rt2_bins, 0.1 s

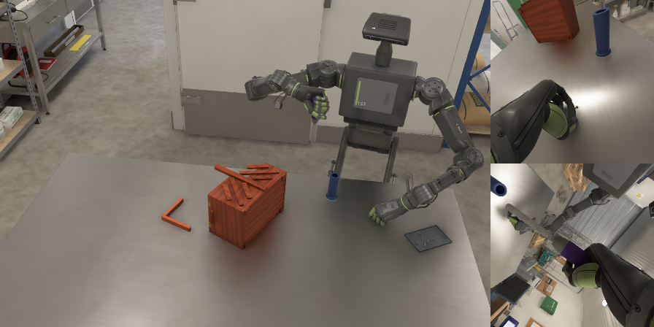R 468 -142 1171, 74 64 -21, -67 72 -15, 0, tips 36 63 103, 20 36 70, 6 35 70, -9 31 65, -21 38 54. L 473 121 755, -24 -17 -96, -49 87 -4, 0, tips 18 -41 105, 19 -53 107, 6 -45 63, -10 -43 56, -22 -41 51. Base. Camera 1996 96 2090, -76 -27 -60, -34 94 1

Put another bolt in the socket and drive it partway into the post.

0 129 132 128 128 128 128 255 128 128 128 128 128 128 128 128 128 128 128 128 128 128 128 128 128 129 128 128 128 255 128 128 128 128 128 128 128 128 128 128 128 128 128 128 128 128 128 128
